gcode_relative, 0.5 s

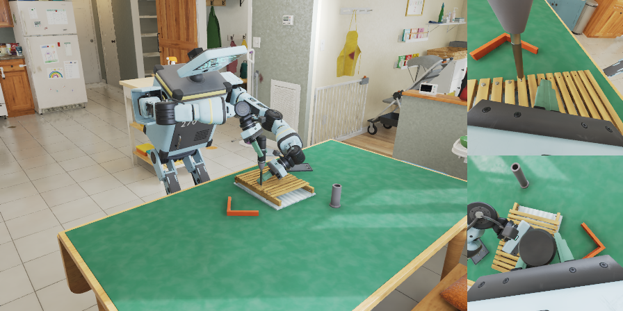R 632 -3 223, 46 23 -86, 43 -90 -1, 36. L 590 25 60, -33 -78 -53, -92 39 0, 0. Base. Camera 1716 -1017 804, -73 57 -37, 62 78 0

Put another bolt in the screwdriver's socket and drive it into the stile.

T1 G91 G1 X-0.8 Y-0.1 Z-2.7 A0.0 B0.0 C0.0 S26.4
